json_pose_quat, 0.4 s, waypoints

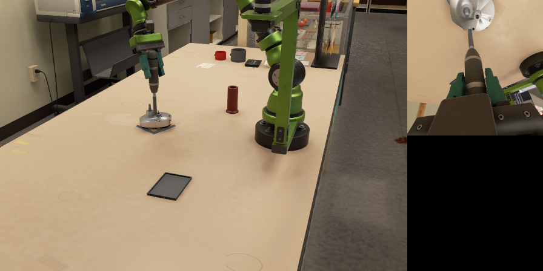R 405 72 199, -35 26 -90, -61 -79 1, 36. Camera -181 1260 576, 30 -86 -41, -94 -33 0
{"arm": {"position": [0.405, 0.072, 0.199], "rotation": [0.070, -0.922, 0.314, 0.214], "gripper": 0.036}}

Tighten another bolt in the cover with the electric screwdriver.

{"arm": {"position": [0.418, 0.030, 0.212], "gripper": 0.028}}
